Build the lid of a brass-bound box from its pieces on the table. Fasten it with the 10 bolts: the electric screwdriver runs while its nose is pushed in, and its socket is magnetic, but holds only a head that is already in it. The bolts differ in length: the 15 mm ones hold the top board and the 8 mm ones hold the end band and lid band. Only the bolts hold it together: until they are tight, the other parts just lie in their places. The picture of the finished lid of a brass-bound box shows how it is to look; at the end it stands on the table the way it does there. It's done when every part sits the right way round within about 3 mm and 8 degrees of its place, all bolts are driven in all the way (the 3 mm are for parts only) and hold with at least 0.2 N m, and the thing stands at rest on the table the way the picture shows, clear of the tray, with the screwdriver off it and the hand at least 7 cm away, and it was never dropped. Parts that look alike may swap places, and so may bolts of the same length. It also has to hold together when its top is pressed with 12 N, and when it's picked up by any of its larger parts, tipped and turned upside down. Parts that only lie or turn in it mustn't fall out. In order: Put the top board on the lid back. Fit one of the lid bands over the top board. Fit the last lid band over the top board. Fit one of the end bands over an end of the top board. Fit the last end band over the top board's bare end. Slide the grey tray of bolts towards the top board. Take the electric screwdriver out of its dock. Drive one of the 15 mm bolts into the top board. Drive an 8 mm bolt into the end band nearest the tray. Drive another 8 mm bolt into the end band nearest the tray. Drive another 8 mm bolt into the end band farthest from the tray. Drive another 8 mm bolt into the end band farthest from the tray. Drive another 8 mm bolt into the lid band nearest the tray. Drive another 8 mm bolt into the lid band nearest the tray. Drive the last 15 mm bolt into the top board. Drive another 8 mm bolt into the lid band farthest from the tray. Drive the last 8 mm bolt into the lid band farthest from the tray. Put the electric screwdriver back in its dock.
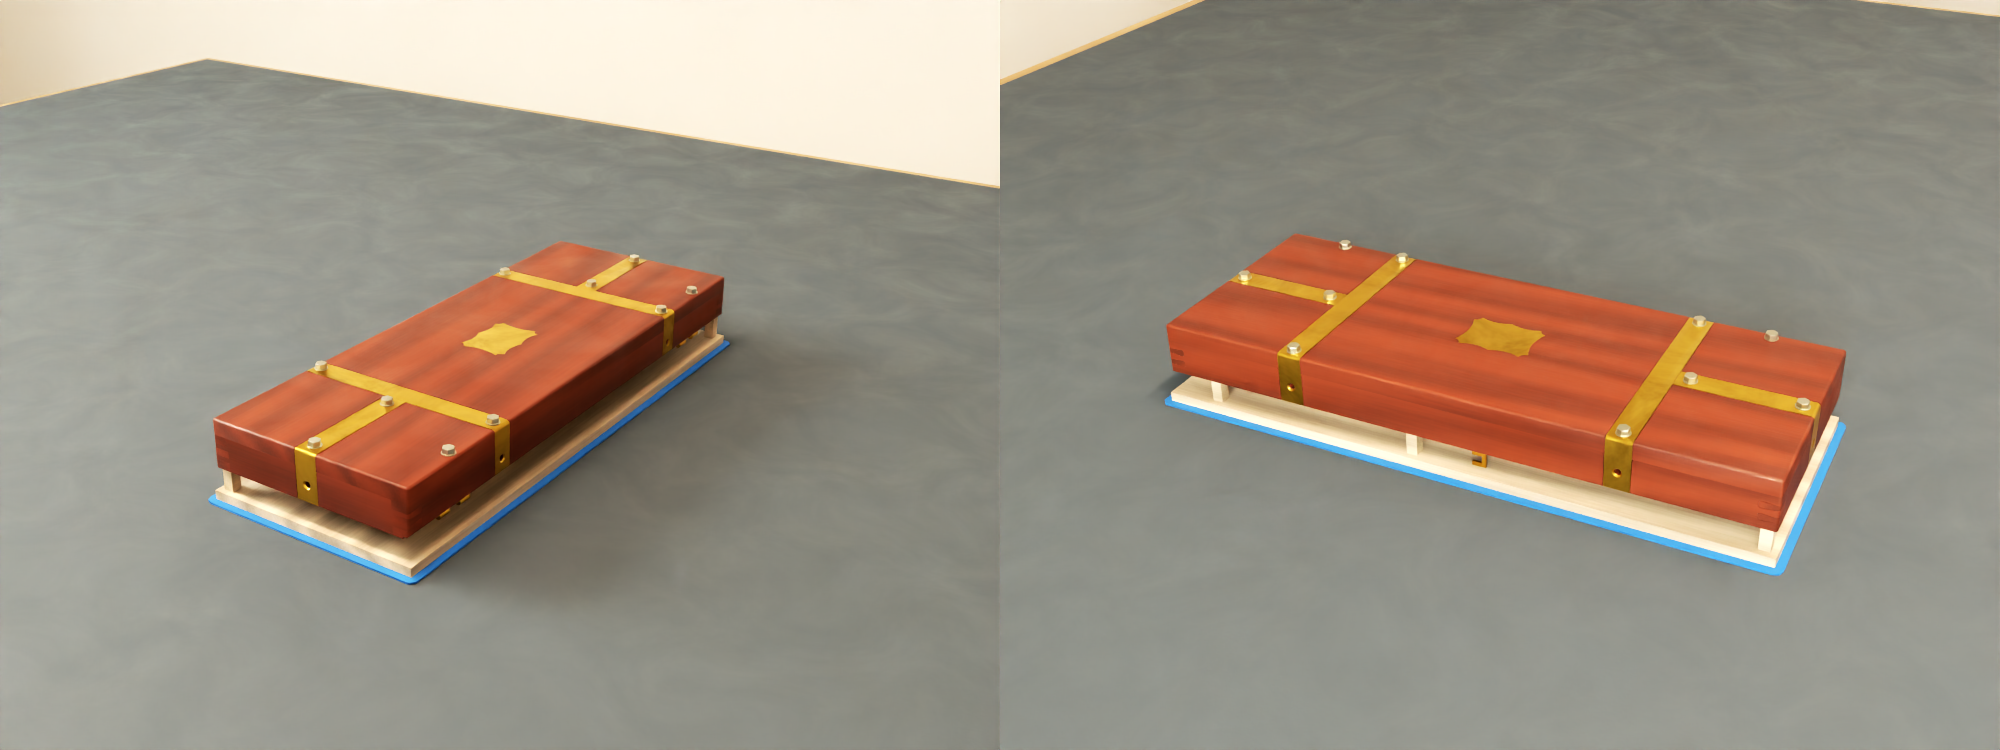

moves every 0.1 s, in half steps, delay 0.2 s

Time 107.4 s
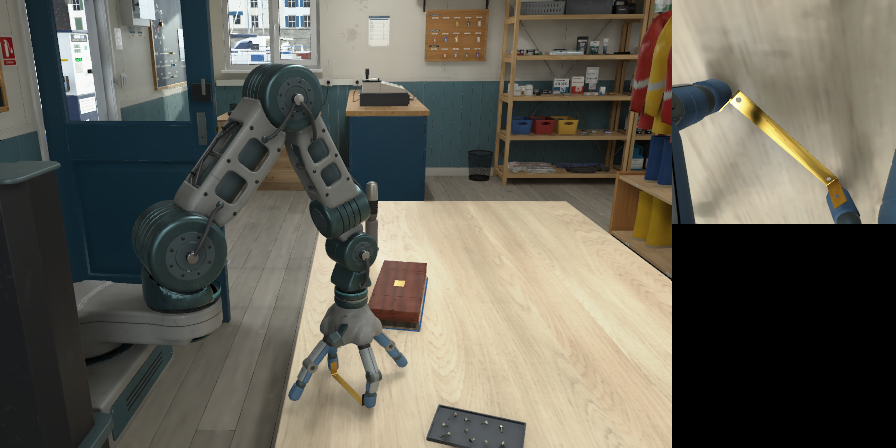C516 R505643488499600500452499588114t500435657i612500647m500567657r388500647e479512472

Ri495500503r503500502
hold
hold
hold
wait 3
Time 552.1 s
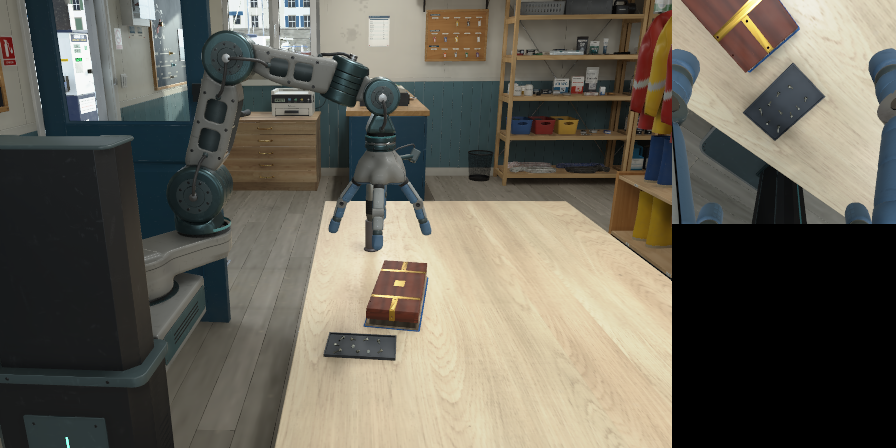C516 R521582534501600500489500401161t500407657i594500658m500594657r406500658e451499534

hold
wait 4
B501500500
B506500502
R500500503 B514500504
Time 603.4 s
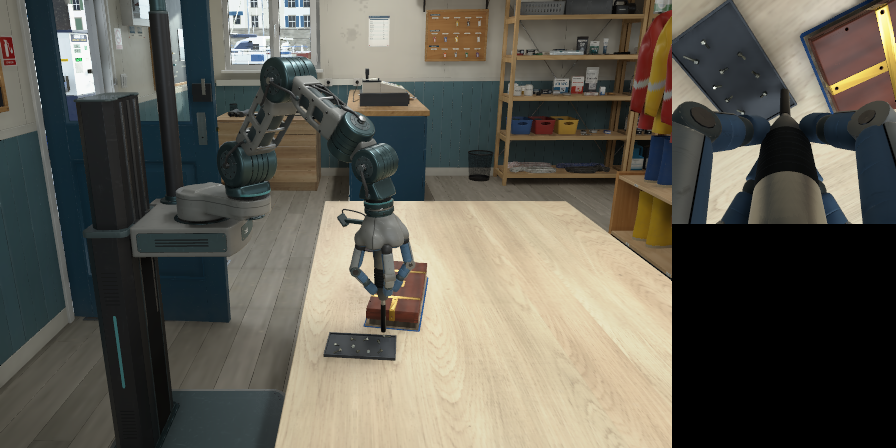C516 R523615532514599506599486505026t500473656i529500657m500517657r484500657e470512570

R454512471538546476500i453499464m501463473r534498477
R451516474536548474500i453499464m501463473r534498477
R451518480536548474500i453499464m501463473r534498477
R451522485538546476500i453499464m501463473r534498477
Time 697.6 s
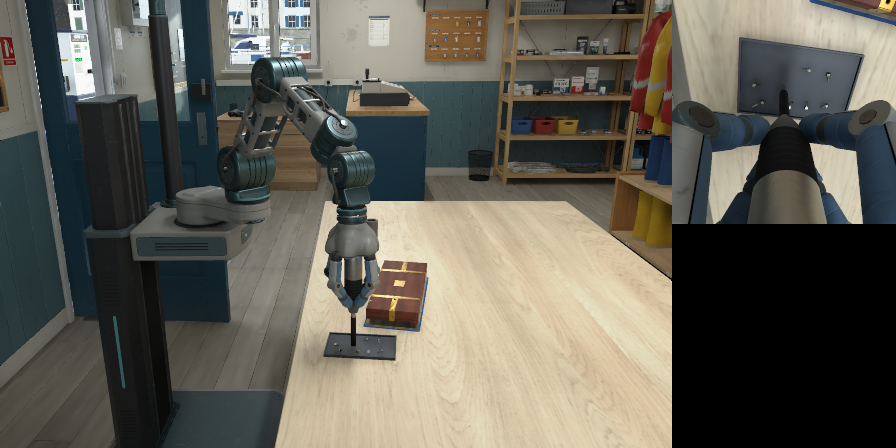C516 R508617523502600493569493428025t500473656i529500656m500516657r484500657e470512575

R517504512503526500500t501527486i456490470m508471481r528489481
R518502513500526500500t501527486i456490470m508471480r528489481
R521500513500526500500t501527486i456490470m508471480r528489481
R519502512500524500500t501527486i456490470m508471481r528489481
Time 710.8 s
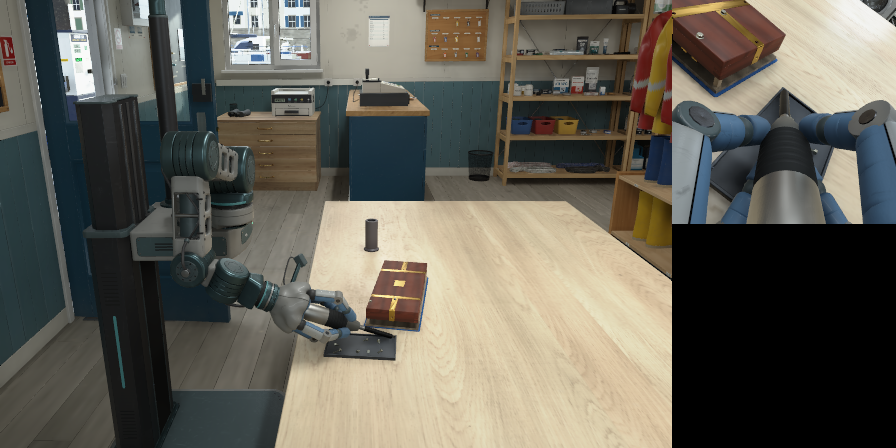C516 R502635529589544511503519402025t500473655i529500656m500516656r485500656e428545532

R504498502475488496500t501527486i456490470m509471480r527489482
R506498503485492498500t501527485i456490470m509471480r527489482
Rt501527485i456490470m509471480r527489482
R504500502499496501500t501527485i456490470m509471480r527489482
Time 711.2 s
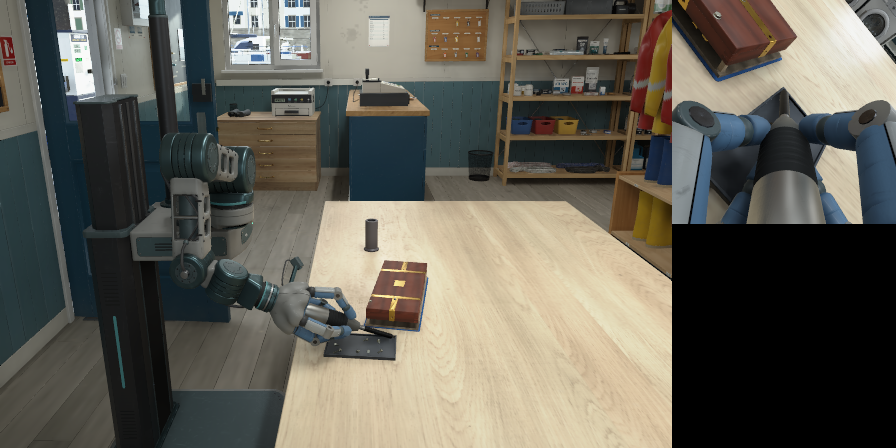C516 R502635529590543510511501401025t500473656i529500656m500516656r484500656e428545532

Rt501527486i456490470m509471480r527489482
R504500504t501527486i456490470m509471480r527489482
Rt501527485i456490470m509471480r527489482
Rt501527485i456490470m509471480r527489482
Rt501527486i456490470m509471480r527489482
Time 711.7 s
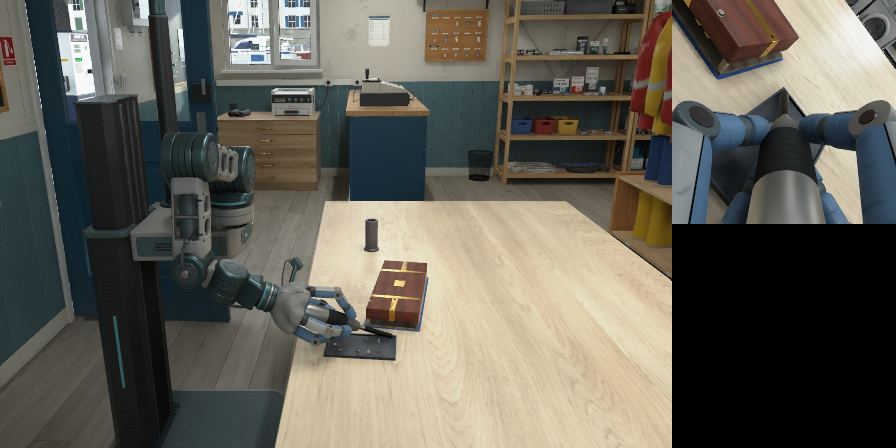C516 R502635529590543511512500401025t500473656i529500656m500516656r485500656e428545532

Rt501527486i456490470m509471480r527489482
R500498503t501527485i456490470m509471480r527489482
R496496501t501527485i456490470m509471480r527489482
R486494499t501527486i456490470m509471480r527489482
R475492496t501527486i456490470m509471480r527489482
R470490495t501527485i456490470m509471480r527489482
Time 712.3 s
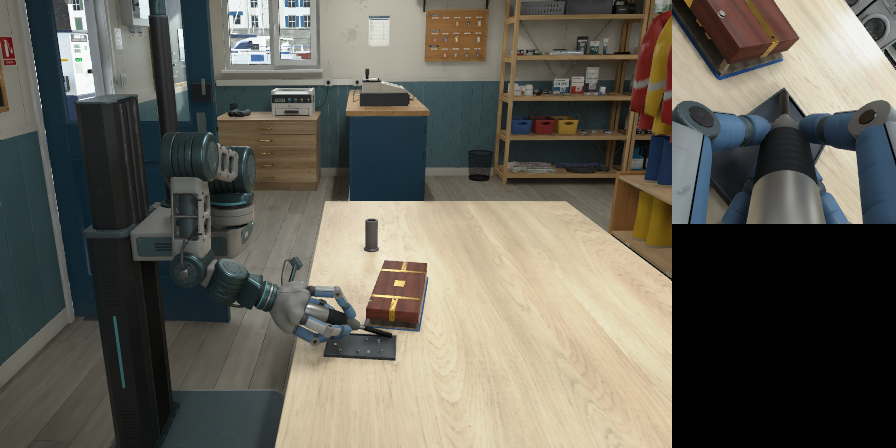C516 R501634529589543511512500401025t500473656i529500656m500516656r484500656e427545532

R472490493t501527485i456490470m509471480r527489482
R480492496t501527485i456490470m509471480r527489482
R490496498t501527486i456490470m509471480r527489482
Rt501527486i456490470m509471480r527489482
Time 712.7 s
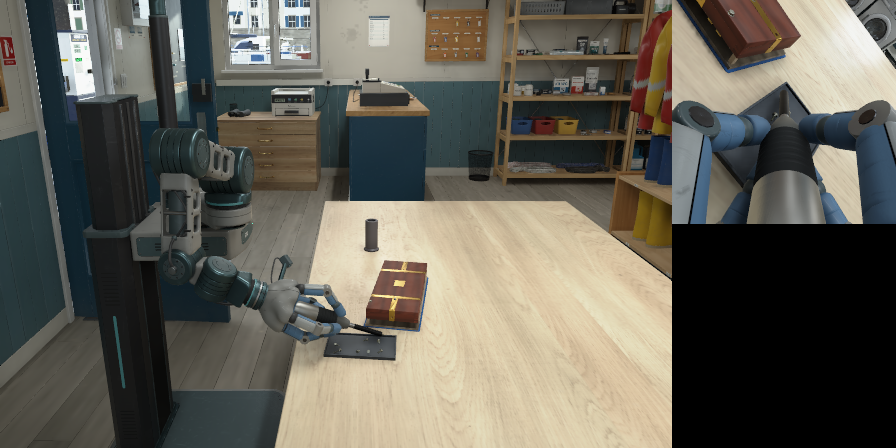C516 R496633528589543512513501401025t500473655i529500656m500516656r484500656e423543532

Rt501527485i456490470m509471480r527489482
Rt501527485i456490470m509471480r527489482
R500498500t501527485i456490470m509471480r527489482
Rt501527485i456490470m509471480r527489482
Rt501527485i456490470m509471480r527489482
Rt501527485i456490470m509471480r527489482
Rt501527485i456490470m509471480r527489482
Rt501527485i456490470m509471480r527489482
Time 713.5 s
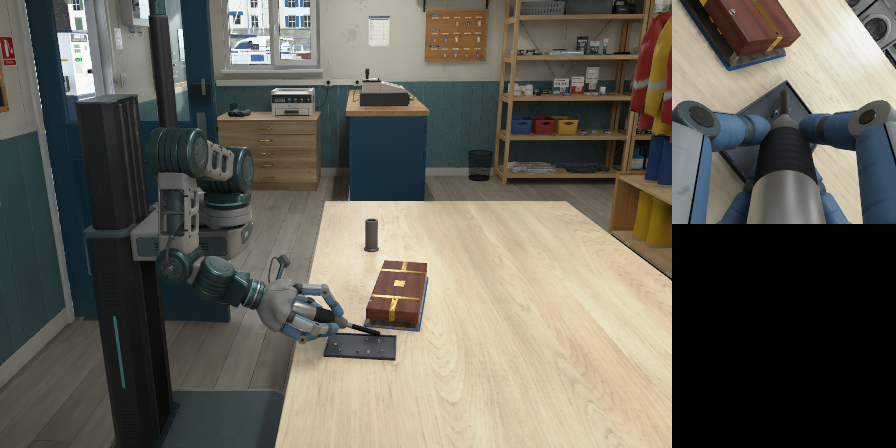C516 R496633528589544512513501401025t500473655i529500656m500516656r484500656e422543532

Rt501527485i456490470m509471480r527489482
Rt501527485i456490470m509471480r527489482
Rt501527485i456490470m509471480r527489482
Rt501527485i456490470m509471480r527489482
Rt501527485i456490470m509471480r527489482
Rt501527485i456490470m509471480r527489482
Rt501527485i456490470m509471480r527489482
Rt501527485i456490470m509471480r527489482
Rt501527485i456490470m509471480r527489482
Rt501527485i456490470m509471480r527489482
Rt501527485i456490470m509471480r527489482
Rt501527485i456490470m509471480r527489482
Rt501527485i456490470m509471480r527489482
Rt501527485i456490470m509471480r527489482
Rt501527485i456490470m509471480r527489482
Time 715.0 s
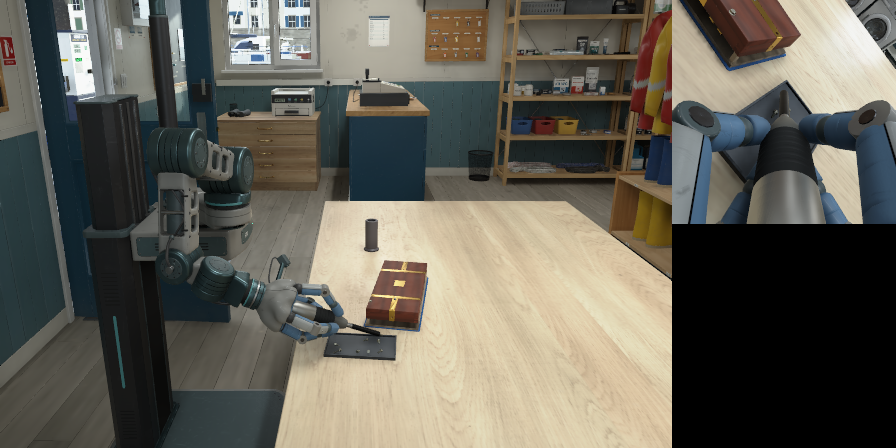C516 R496633528589544512513501401025t500473655i529500656m500516656r484500656e422543532

Rt501527485i456490470m509471480r527489482
Rt501527485i456490470m509471480r527489482
Rt501527485i456490470m509471480r527489482
Rt501527485i456490470m509471480r527489482
Rt501527485i456490470m509471480r527489482
Rt501527485i456490470m509471480r527489482
Rt501527485i456490470m509471480r527489482
Rt501527485i456490470m509471480r527489482
Rt501527485i456490470m509471480r527489482
Rt501527485i456490470m509471480r527489482
Rt501527485i456490470m509471480r527489482
Rt501527485i456490470m509471480r527489482
Rt501527485i456490470m509471480r527489482
Rt501527485i456490470m509471480r527489482
Rt501527485i456490470m509471480r527489482
Rt501527485i456490470m509471480r527489482
Rt501527485i456490470m509471480r527489482
Rt501527485i456490470m509471480r527489482
Rt501527485i456490470m509471480r527489482
Rt501527485i456490470m509471480r527489482
R500496500t501527485i456490470m509471480r527489482
R504476502498500510500t501527485i456490470m509471480r527489482
R511446503495500524500t501527485i456490470m509471480r527489482
R520418506493500537500t501527485i456490470m509471480r527489482
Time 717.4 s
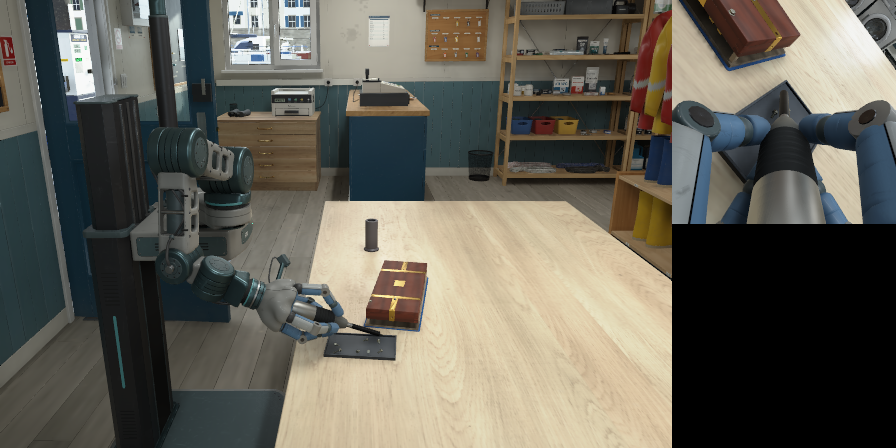C516 R496631527588546511513500401025t500473655i529500656m500516656r484500656e424540533

R528404510493500545500t501527485i456490470m509471480r527489482
R539408516493500551500t501527485i456490470m509471480r527489482
R550418524491500555500t501527485i456490470m509471480r527489482
R565434535489502559500t501527485i456490470m509471480r527489482
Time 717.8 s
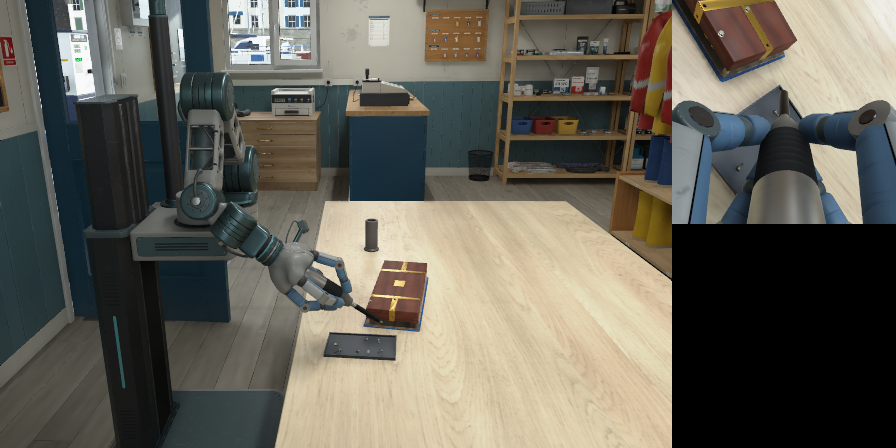C516 R501615529570571508513499401025t500473655i529500656m500516656r484500656e440512558

R579446541488504563500t501527485i456490470m509471480r526489482
R589456546489504565500t501527485i456490470m509471480r526489482
R592464549488504563500t501527485i456490470m509471480r526489482
R588476544488506558500t501527485i456490470m509471480r526489482
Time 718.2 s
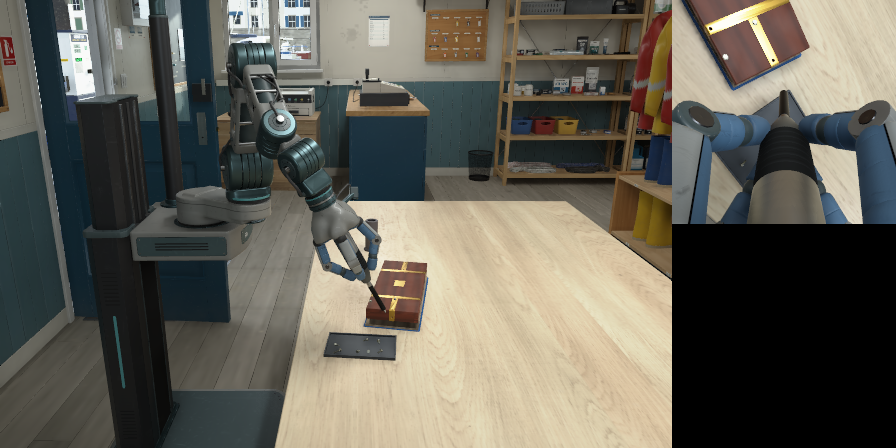C516 R515604538533595502513497401025t500473655i529500656m500516656r484500656e458504585

R579484538490504551500t501527485i456490470m509471480r526489482
R554492526493504534500t501527485i456490470m509471480r526489482
Rt501527486i456490470m509471480r526489483
R503496503t501527486i456490470m509471480r526489483
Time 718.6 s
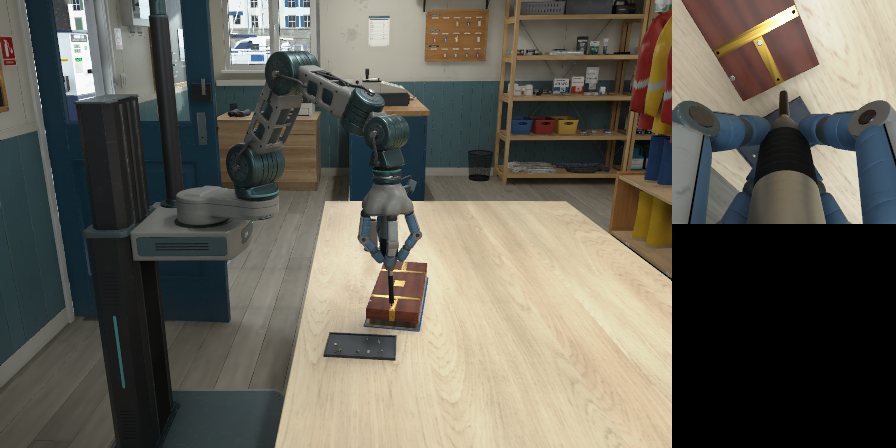C516 R529602545498600495511495401025t500473655i529500656m500516656r485500656e478510591

Rt501527485i456490470m509471480r526489482
Rt501527485i456490470m509471480r526489482
Rt501527485i456490470m509471480r526489482
Rt501527486i456490470m509471480r526489483
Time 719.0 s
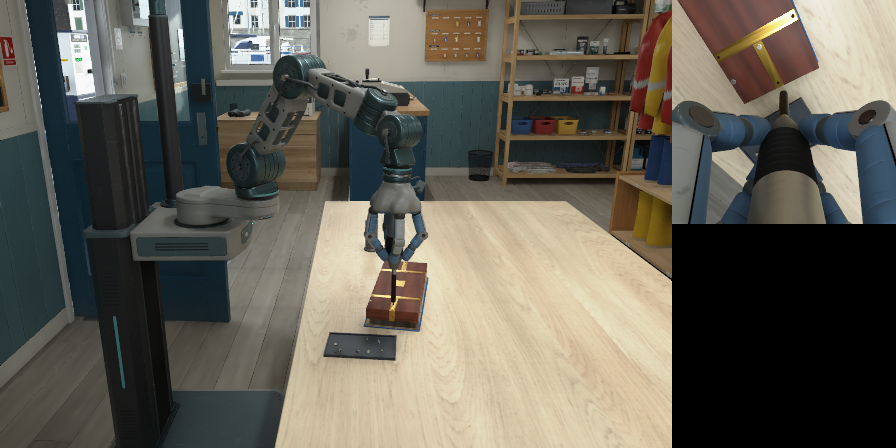C516 R530601545497600494511495401025t500473655i529500656m500516656r484500656e479511591

Rt501527486i456490470m509471480r526489483
Rt501527485i456490470m509471480r526489482
Rt501527485i456490470m509471480r526489482
Rt501527485i456490470m509471480r526489482
Rt501527486i456490470m509471480r526489483
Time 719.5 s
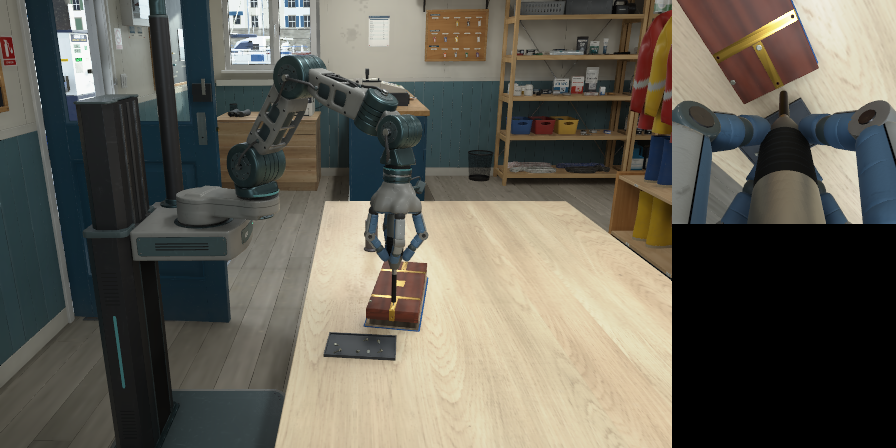C516 R529601545497600494511494401025t500473655i529500656m500516656r484500656e479511591

Rt501527486i456490470m509471480r526489483
Rt501527485i456490470m509471480r526489482
Rt501527485i456490470m509471480r526489482
Rt501527486i456490470m509471480r526489483
Rt501527486i456490470m509471480r526489483
Rt501527485i456490470m509471480r526489482
Rt501527485i456490470m509471480r526489482
Rt501527486i456490470m509471480r526489483
Rt501527486i456490470m509471480r526489483
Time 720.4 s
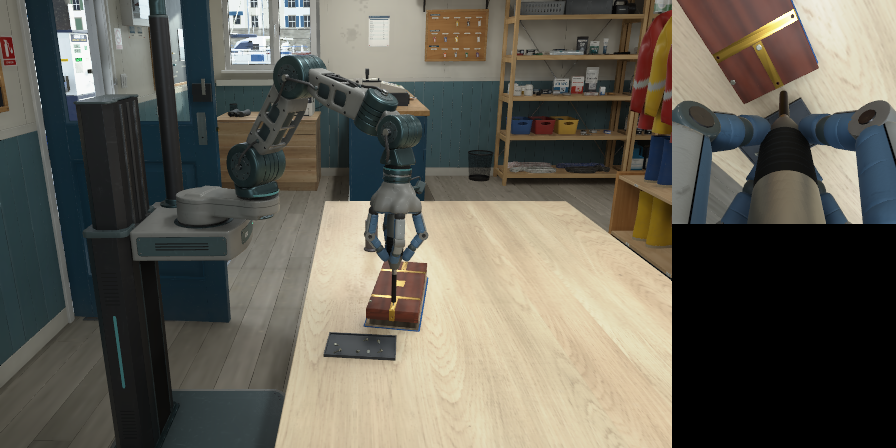C516 R529601545497600494511494401025t500473656i529500656m500516656r484500656e479511591

Rt501527486i456490470m509471480r526489483
Rt501527485i456490470m509471480r526489482
Rt501527485i456490470m509471480r526489482
Rt501527486i456490470m509471480r526489483
Rt501527486i456490470m509471480r526489483
R498500504t501527486i456490470m509471480r526489483
R497504511t501527485i456490470m509471480r526489482
R497506517t501527485i456490470m509471480r526489482
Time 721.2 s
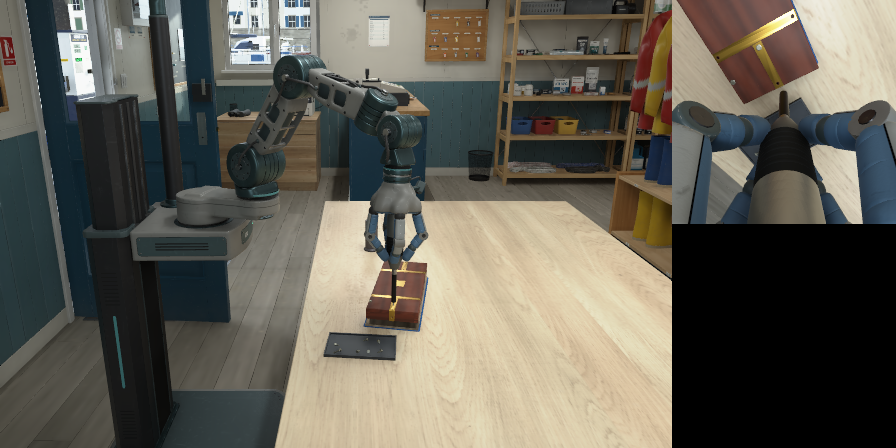C516 R529602546497600494511494401025t500473656i529500656m500516656r485500656e479511591

R498506513500498497500t501527486i456490470m509471480r526489483
R498506507t501527486i456490470m509471480r526489483
R499506501500500500500t501527486i456490470m509471480r526489483
R500506500t501527485i456490470m509471480r526489482
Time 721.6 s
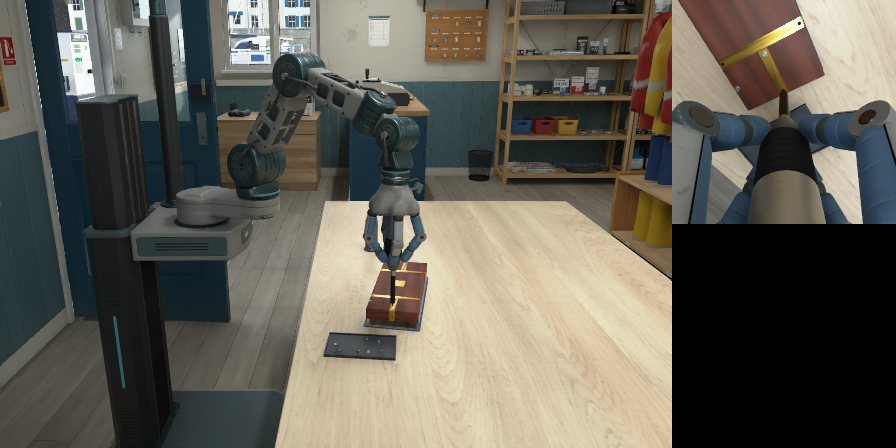C516 R529604548498600494512494401025t500473656i529500656m500516656r484500656e478510593

R501504499t501527485i456490470m509471480r526489482
R500502500t501527486i456490470m509471480r526489483
R500504500t501527486i456490470m509471480r526489483
R499504501t501527486i456490470m509471480r526489483
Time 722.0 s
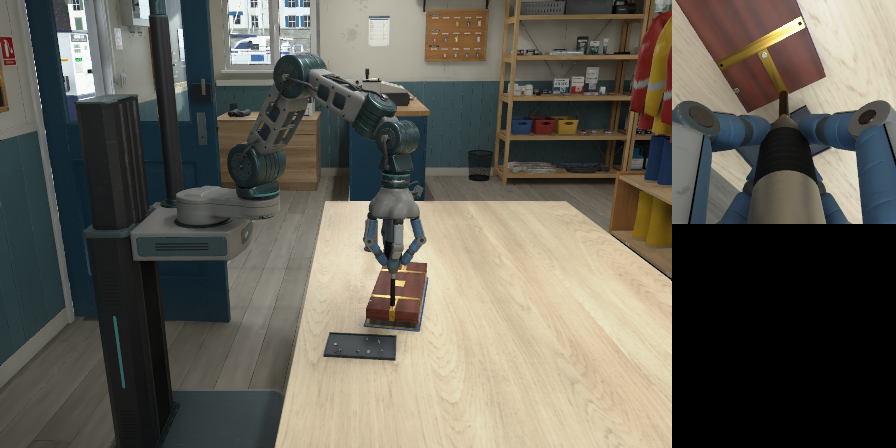C516 R529605548497600494511494401025t500473656i529500656m500516656r485500656e479510592

Rt501527485i456490470m509471480r526489482
Rt501527485i456490470m509471480r526489482
R500498500t501527486i456490470m509471480r526489483
Rt501527486i456490470m509471480r526489483
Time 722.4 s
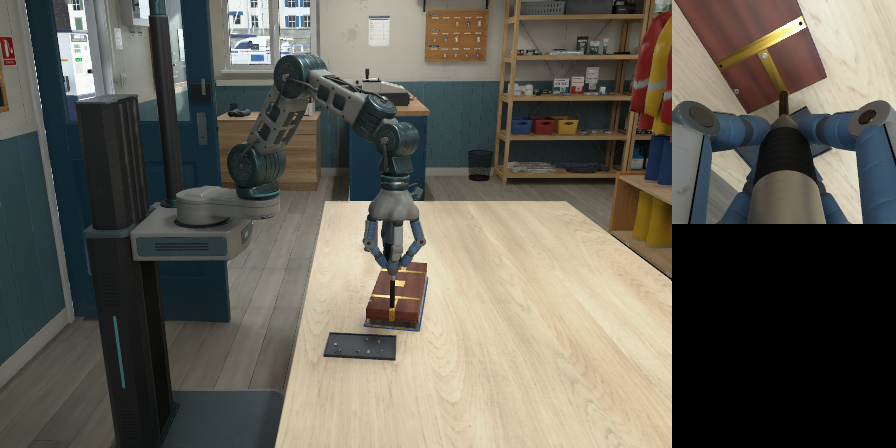C516 R529606548497600494511494401025t500473655i529500656m500516656r485500656e479510592

Rt501527486i457490470m509471480r526489483
Rt501527485i457490470m509471480r526489482
Rt501527485i456490470m509471480r526489482
Rt501527486i457490470m509471480r526489483
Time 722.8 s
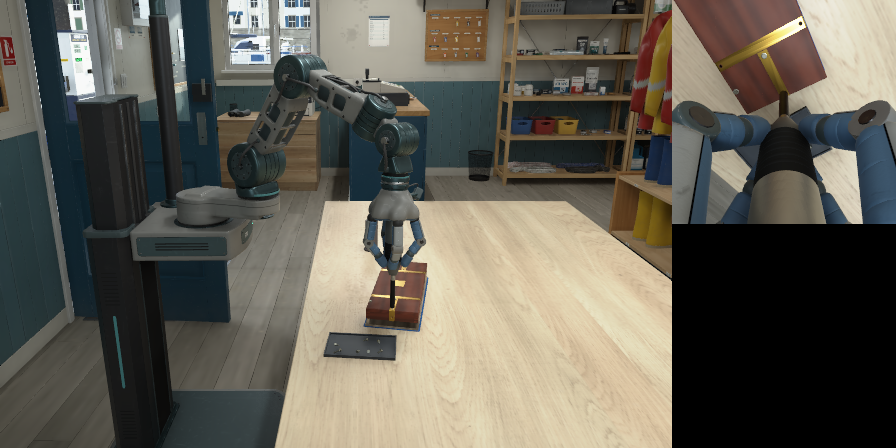C516 R529606548497600494511494401025t500473655i529500656m500516656r485500656e479511592

Rt501527486i457490470m509471480r526489483
R500502503t501527485i457490470m509471480r526489482
R500504503t501527485i457490470m509471480r526489482
R499506501t501527485i457490470m509471480r526489482
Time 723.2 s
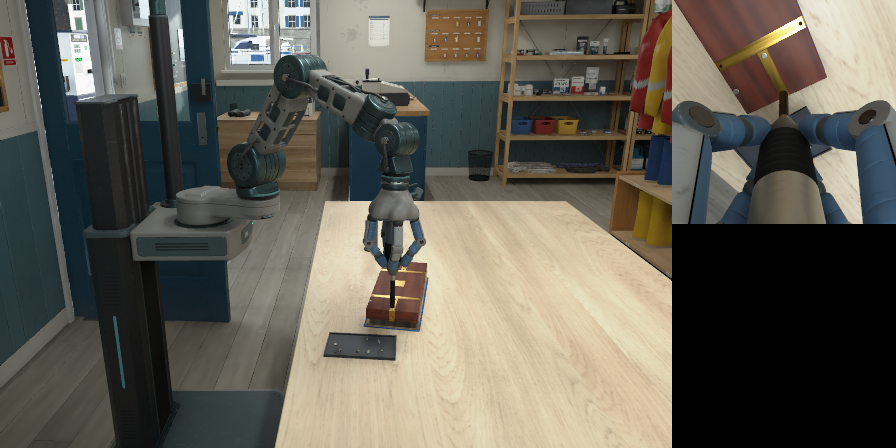C516 R529606548498600494511494401025t500473655i528500656m500516656r485500656e479511592

Rt501527486i457490470m509471480r526489483
R497504500t501527486i457490470m509471480r526489483
R499504499t501527485i457490470m509471480r526489483
R499506499t501527485i457490470m509471480r526489483
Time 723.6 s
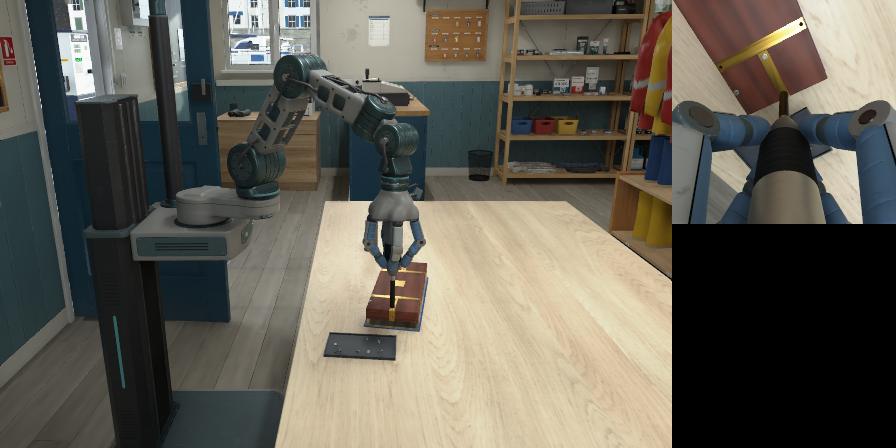C516 R529606548498600494511494401025t500473655i528500656m500516656r485500656e479510592

R500506497t501527485i457490470m509471480r526489483
Rt501527485i457490470m509471480r526489483
R501504499t501527485i457490470m509471480r526489483
R503506500t501527485i457490470m509471480r526489483
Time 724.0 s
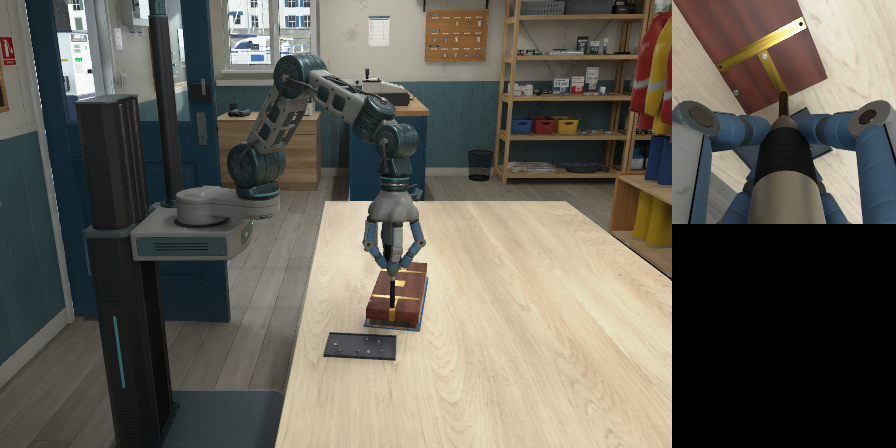C516 R529607548498600494511495401025t500473655i528500656m500516656r485500656e479511592

R501506501t501527486i457490470m509471480r526489483
R500506503t501527486i457490471m509471480r526489483
Rt501527486i457490471m509471480r526489483
R499506501t501527485i457490470m509471480r526489483
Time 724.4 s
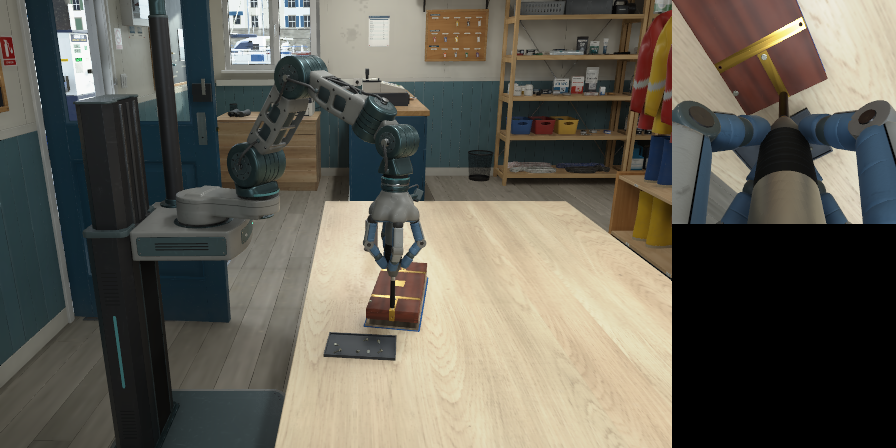C516 R529607548497600494511494401025t500473655i528500656m500516656r485500656e480511592

R497506500t501527485i457490470m509471480r526489483
Rt501527486i457490471m509471480r526489483
R496506498t501527486i457490471m509471480r526489483
R497506497t501527485i457490470m509471480r526489483
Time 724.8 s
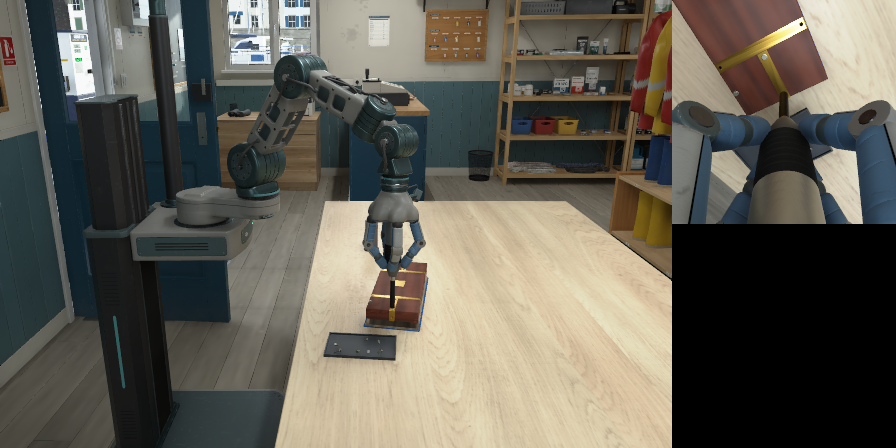C516 R529607548498600494511494401025t500473655i528500656m500516656r485500656e479511592

R500506497t501527485i457490470m509471480r526489483
R502506496t501527485i457490470m509471480r526489483
R503506497t501527486i457490471m509471480r526489483
R503506500t501527486i457490471m509471480r526489483
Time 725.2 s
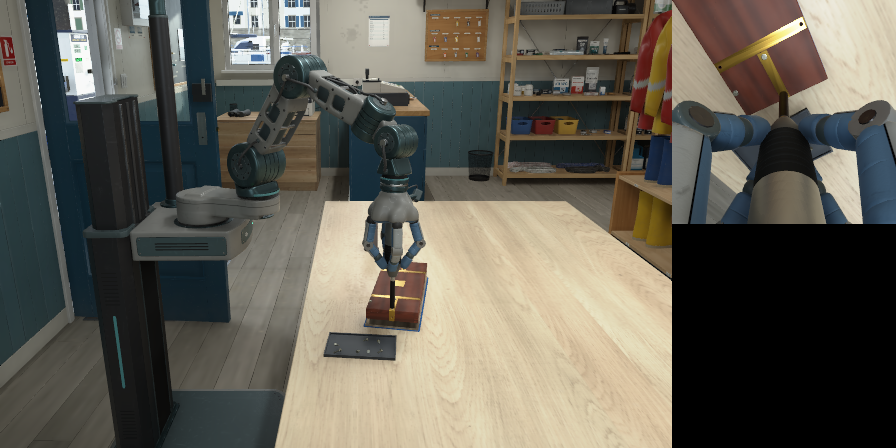C516 R529607548498600494511495401025t500473655i528500656m500516656r485500656e479511592

R501506501t501527485i457490470m509471480r526489483
Rt501527485i457490470m509471480r526489483
R499506501t501527486i457490471m509471480r526489483
Rt501527486i457490471m509471480r526489483
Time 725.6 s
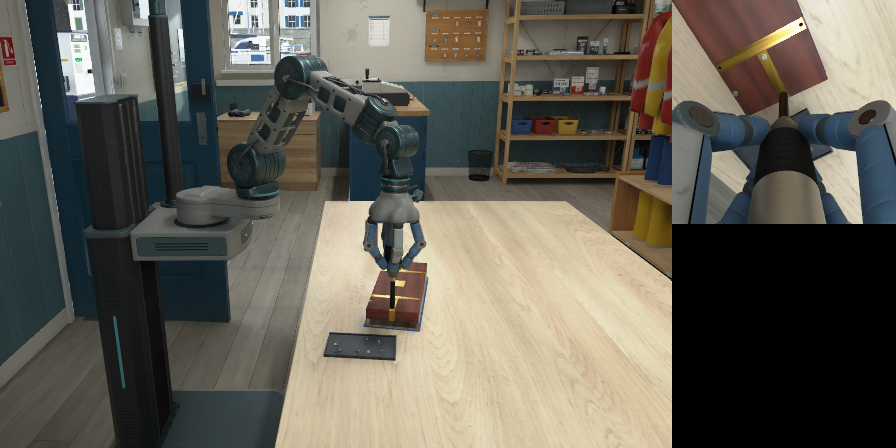C516 R529607548497600494511495401025t500473655i528500656m500516656r485500656e480511592

Rt501527486i457490471m509471480r526489483
Rt501527485i457490470m509471480r526489483
Rt501527485i457490470m509471480r526489483
R500506500t501527486i457490471m509471480r526489483
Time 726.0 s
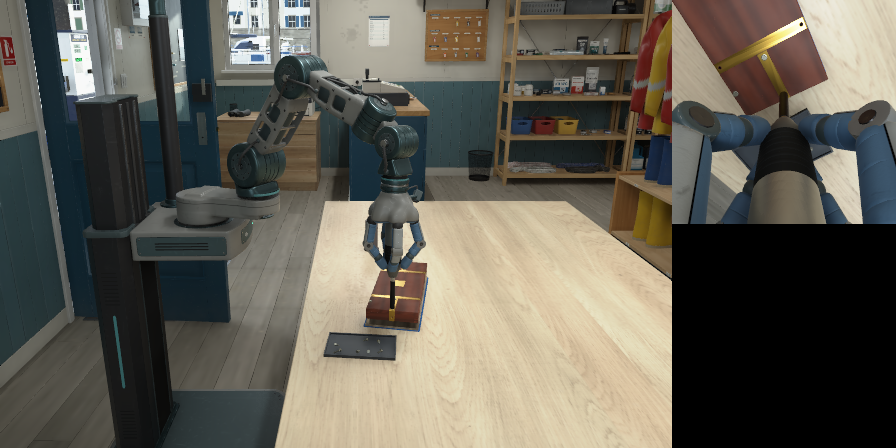C516 R529607548498600494511494401025t500473655i528500656m500516656r485500656e480511592

Rt501527486i457490471m509471480r526489483
Rt501527486i457490471m509471480r526489483
R499506499t501527485i457490470m509471480r526489483
Rt501527485i457490470m509471480r526489483
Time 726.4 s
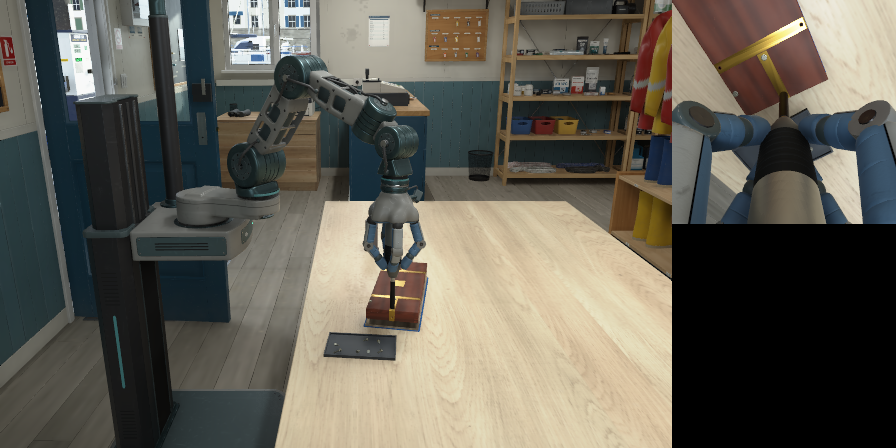C516 R529607548498600494511494401025t500473655i528500656m500516656r485500656e480511592

Rt501527486i457490471m509471480r526489483
R500508500t501527486i457490471m509471480r526489483
Rt501527486i457490471m509471480r526489483
R500506500t501527485i457490470m509471480r526489483
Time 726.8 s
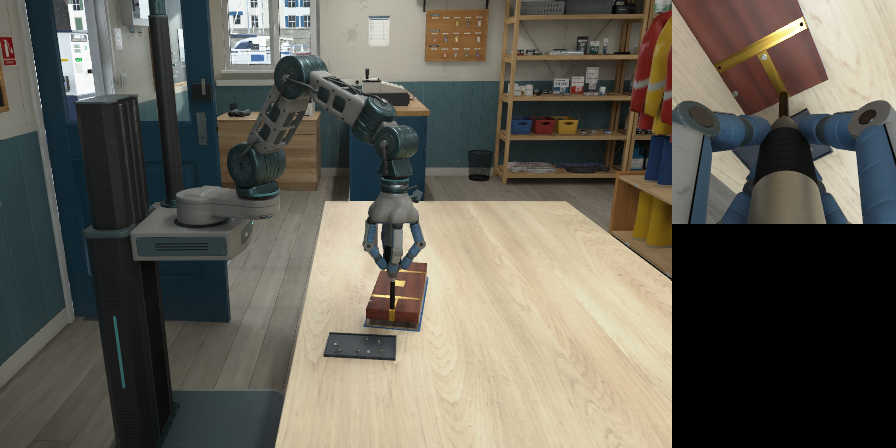C516 R529608548498600494511494401025t500473655i528500656m500516656r485500656e480511592

Rt501527486i457490471m509471480r526489483
Rt501527486i457490471m509471480r526489483
Rt501527486i457490471m509471480r526489483
Rt501527485i457490470m509471479r526489482
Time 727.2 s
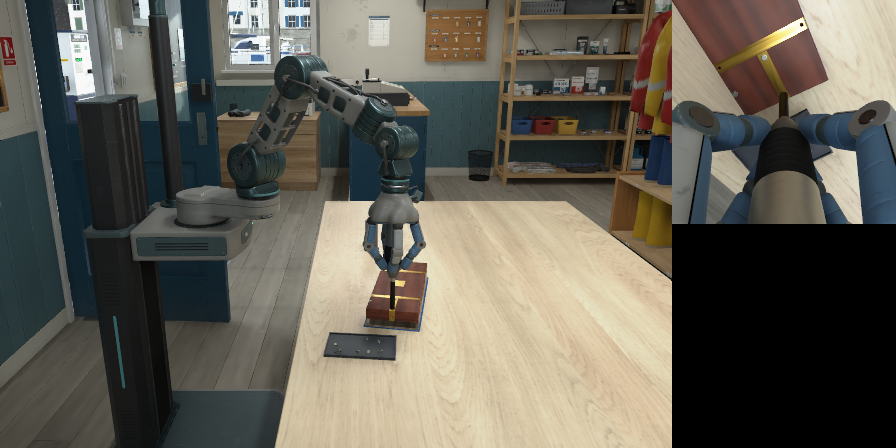C516 R529608548498600494512494401025t500473655i528500656m500516656r485500656e480511592

Rt501527485i457490470m509471479r526489482
Rt501527486i457490471m509471480r526489483
Rt501527485i457490470m509471480r526489483
Rt501527485i457490470m509471480r526489483
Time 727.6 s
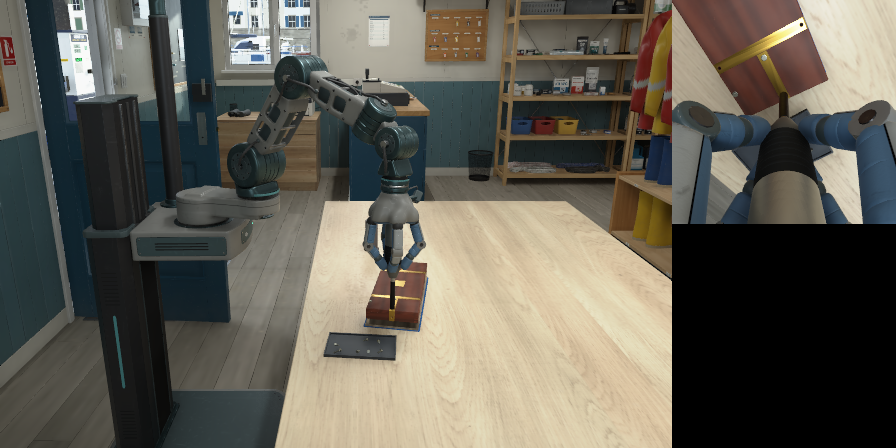C516 R529608548498600494511494401025t500473655i528500656m500516656r485500656e480511592

Rt501527485i457490470m509471480r526489483
Rt501527485i457490470m509471480r526489483
Rt501527485i457490470m509471480r526489483
Rt501527485i457490470m509471480r526489483
Rt501527485i457490470m509471480r526489483
R499502499t501527485i457490470m509471480r526489483
R499496499t501527485i457490470m509471480r526489483
R499494499t501527485i457490470m509471480r526489483
Rt501527485i457490470m509471480r526489483
R499502499t501527485i457490470m509471480r526489483
R499508499t501527485i457490470m509471480r526489483
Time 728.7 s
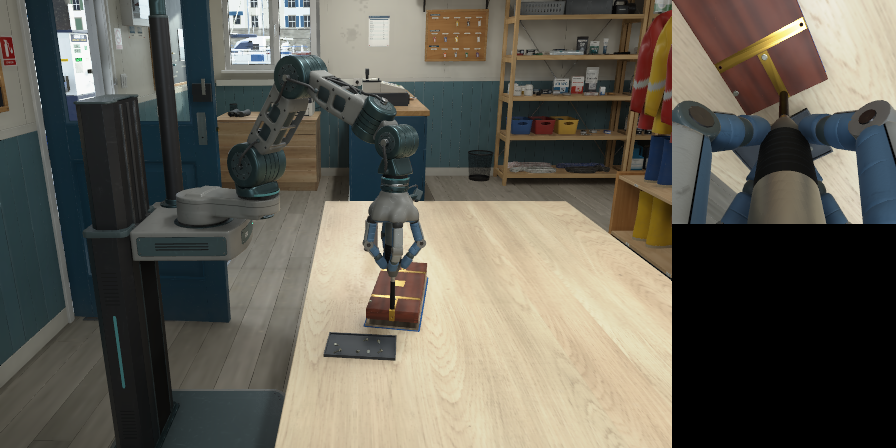C516 R529607548498600494512495401025t500473655i528500656m500516656r485500656e479511592

R500512500t501527485i457490470m509471480r526489483
R500510500t501527485i457490470m509471480r526489483
R500508500t501527485i457490470m509471480r526489483
Rt501527486i457490471m509471480r526489483
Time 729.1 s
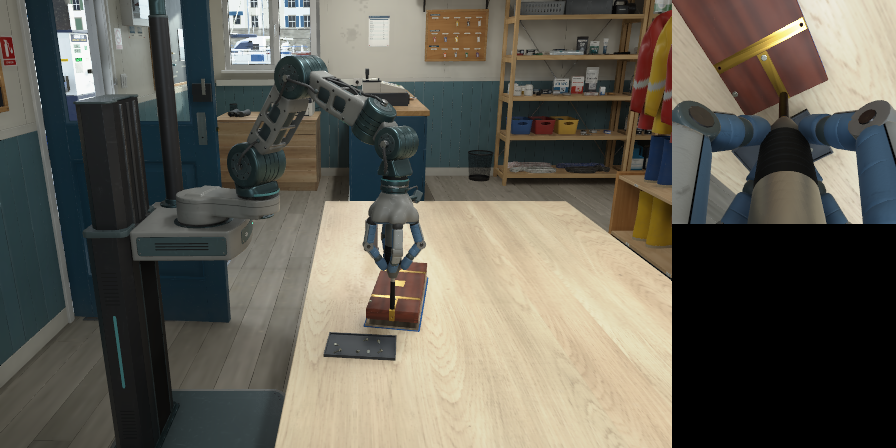C516 R529608548498600494512495401025t500473655i528500656m500516656r485500656e480511592

R499502499t501527485i457490470m509471480r526489483
R499496499t501527485i457490470m509471480r526489483
R499494499t501527485i457490470m509471480r526489483
R499492499t501527485i457490470m509471480r526489483
